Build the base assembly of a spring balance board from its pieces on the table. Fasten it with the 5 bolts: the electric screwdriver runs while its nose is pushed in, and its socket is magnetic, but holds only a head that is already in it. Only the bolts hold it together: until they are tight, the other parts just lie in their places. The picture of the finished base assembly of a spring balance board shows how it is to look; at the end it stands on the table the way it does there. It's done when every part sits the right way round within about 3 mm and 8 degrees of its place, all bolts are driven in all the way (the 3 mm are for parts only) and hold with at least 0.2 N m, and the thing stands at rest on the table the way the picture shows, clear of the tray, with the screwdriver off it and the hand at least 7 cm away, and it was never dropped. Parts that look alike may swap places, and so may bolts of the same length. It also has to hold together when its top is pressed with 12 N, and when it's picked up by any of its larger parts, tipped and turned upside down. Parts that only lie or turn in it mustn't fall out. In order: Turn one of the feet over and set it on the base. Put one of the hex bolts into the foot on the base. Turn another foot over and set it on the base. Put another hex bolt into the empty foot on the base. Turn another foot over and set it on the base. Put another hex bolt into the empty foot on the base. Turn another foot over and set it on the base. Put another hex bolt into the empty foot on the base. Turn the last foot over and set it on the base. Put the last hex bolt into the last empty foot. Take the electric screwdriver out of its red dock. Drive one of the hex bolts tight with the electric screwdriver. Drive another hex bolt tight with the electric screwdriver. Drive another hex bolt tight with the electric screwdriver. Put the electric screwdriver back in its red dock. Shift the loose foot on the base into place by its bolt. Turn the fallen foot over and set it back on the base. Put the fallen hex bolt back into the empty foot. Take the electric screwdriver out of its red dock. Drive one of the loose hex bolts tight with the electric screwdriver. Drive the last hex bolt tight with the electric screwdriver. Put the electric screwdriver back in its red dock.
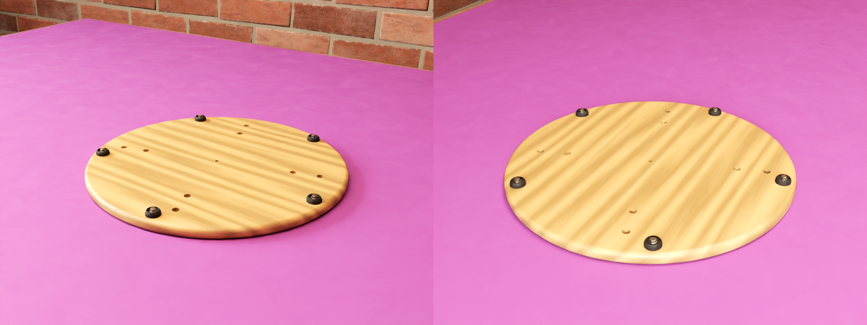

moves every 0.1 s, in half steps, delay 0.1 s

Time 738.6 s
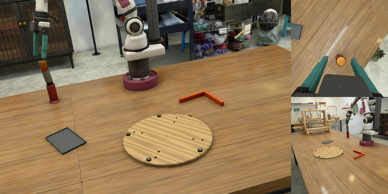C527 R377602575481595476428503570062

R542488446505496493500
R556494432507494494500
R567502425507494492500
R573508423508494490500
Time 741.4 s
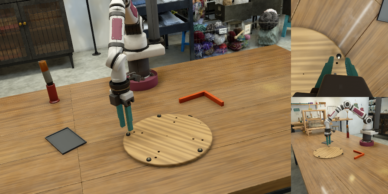C527 R469648490503600500429502570030

R501502498
hold
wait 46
R500502500500500500494
R498506499
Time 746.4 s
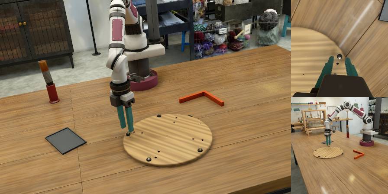C527 R469649490503600499429503570030

R498508499
R499510497
R501510498
R500510500
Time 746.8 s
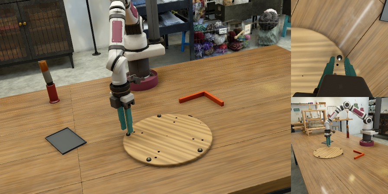C527 R469651489503600499429503570024

R498510499
R498510499
R498510499
R500510500
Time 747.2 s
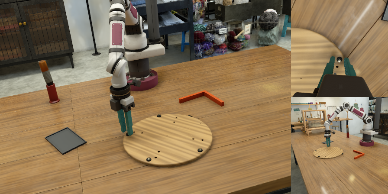C527 R469653489503600499429503570024

R500508500
R502506501
R502504501
R500504500
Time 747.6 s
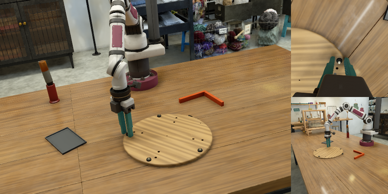C527 R469655489503600499429503570024

R500504500
R500506500
R500508500
R500500500
hold
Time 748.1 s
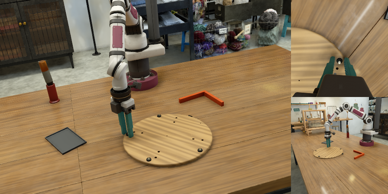C527 R469655489503600499429503570024

hold
hold
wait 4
R500496500
R500490500500500500496
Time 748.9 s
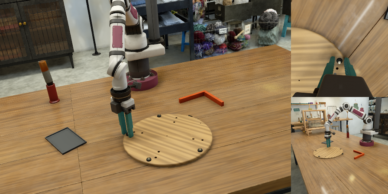C527 R469655489503600499429503570024

R500490500
R501492498
hold
R500498500
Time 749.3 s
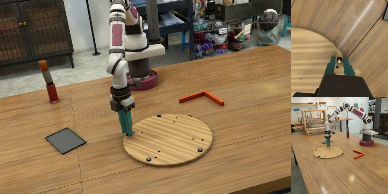C527 R469653489503600499429503570020

R500500500500500500495
R500498500
hold
hold
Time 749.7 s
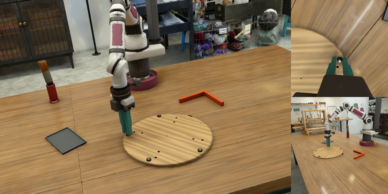C527 R469653489503600499429503570015

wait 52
R499500502
R499500502500500500496
hold
hold
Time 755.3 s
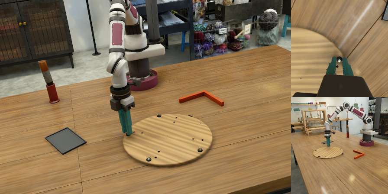C527 R469653489503600499429503570015

hold
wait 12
R498500499500500500489
hold
R500500500
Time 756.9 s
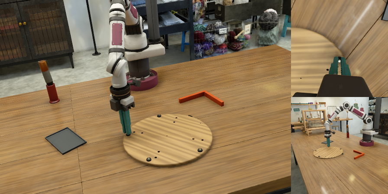C527 R469653489503600499429503570006

hold
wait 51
R500498500
hold
hold
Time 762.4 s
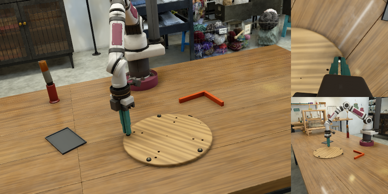C527 R469652489503600499429503570006

hold
R499500497
R498500495
hold
R499500497
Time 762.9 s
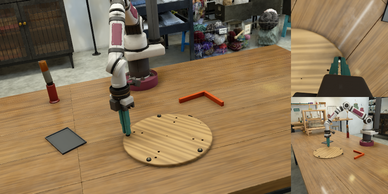C527 R469652489503600499429503570006

hold
R499500497
hold
hold
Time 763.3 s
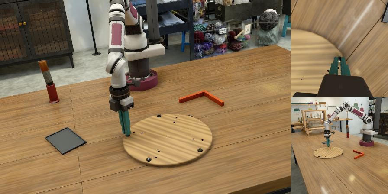C527 R468652488503600499429503570006

hold
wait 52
R500502500497500497500
R500506500494500493500
R500506500
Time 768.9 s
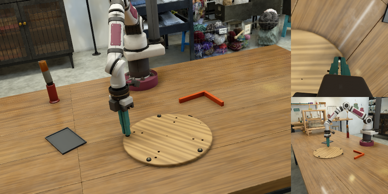C527 R468653488505600498429505570006

R500504500
R500506500
R500508500
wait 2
R500506500
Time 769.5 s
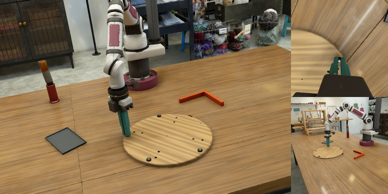C527 R468653488506600496429507570006

hold
R500504500
hold
hold
R500506500
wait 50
R500504500
R500502500
R500500500
R501500498500500500515
R501500498500500500508
hold
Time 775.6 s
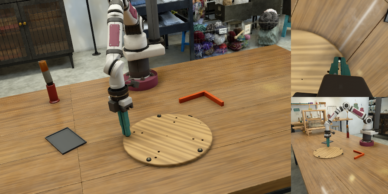C527 R468653488506600497429507570010

R500500500
R500500500500500500503
R500498500
R500496500500500500512
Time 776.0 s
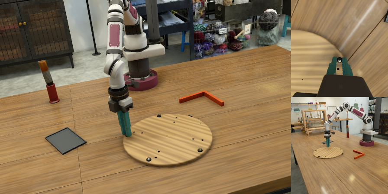C527 R469653488506600497429507570019

R500492500
R500486500500500500504
R500484500
R500488500
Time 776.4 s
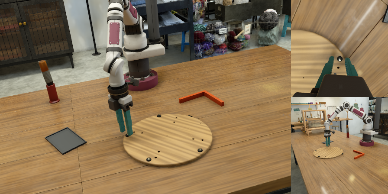C527 R469651488506600496429507570030

R500492500
hold
hold
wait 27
R502494501
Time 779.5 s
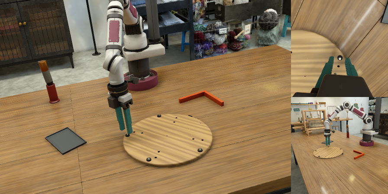C527 R469650488506600497429507570030

R507486503500500500514
R525482507502498501500
R542482514504498500500
R562490524506498500500
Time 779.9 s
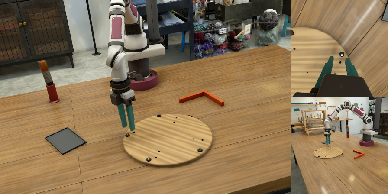C527 R472647489506600497428506570038

R577496529506496500500
R584504537506496502500
R587506540506498502500
R589502541504498501500
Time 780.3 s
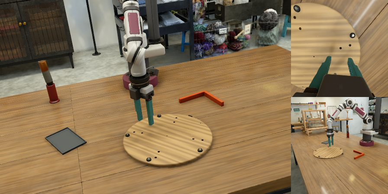C527 R489646496504600501427502568044

R590496539499498502500
R591490537
R591488535498498499500
R585492535499496497500
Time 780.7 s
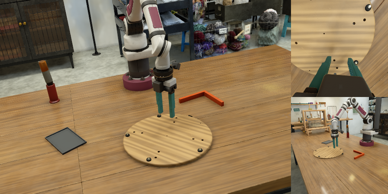C527 R508645504502600501426501567044

R574498535499494497500
R561504530
R549510523501496498500
R530512516
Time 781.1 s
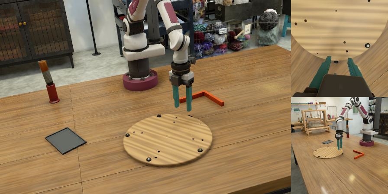C527 R524645512502600500424502565044

R516512508
R507508503
R504504501
hold
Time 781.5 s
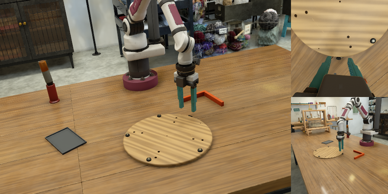C527 R526647513503600500424502564044

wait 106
R500500500500500500482
R500502500499502502500
R501506503496502505500
R503508503494504510500
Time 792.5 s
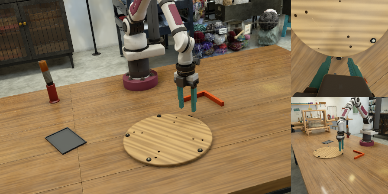C527 R526648513502600500424502565031

R504508506490506515500
R506512507487508518500
R509514505481510521500
R509514505479510520500
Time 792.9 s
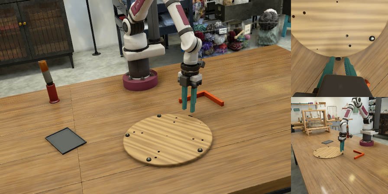C527 R527650514492599493427498568026

R505514508480508518500
R506512507482506514500
R507508505484506509500
R506506502490504505500
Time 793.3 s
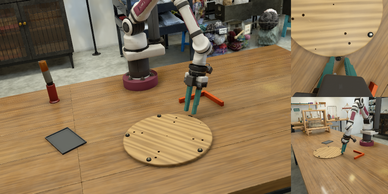C527 R528653516478595480431499573026

R504504501493502502500
R502502501
R500500500499500502500
hold
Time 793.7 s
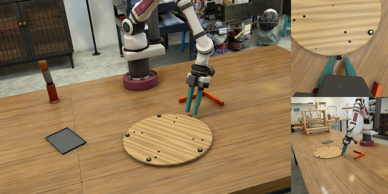C527 R529654516475594475433502574026

R500500500500500500500
hold
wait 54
R500502500500500500495
R500506500
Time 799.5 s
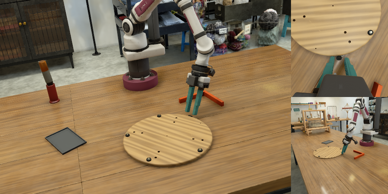C527 R529654516475593475433501574026

R500508500
R501510498
R501510498
R503508499
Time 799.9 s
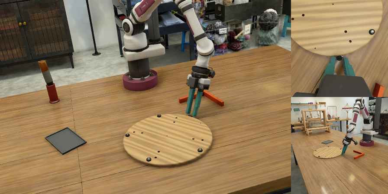C527 R529656516474593475433501574021

R503506499
R500504500
R500504500
R500506500
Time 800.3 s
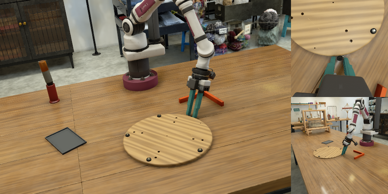C527 R529657516474593475433501574021

R500506500
R500500500
hold
hold
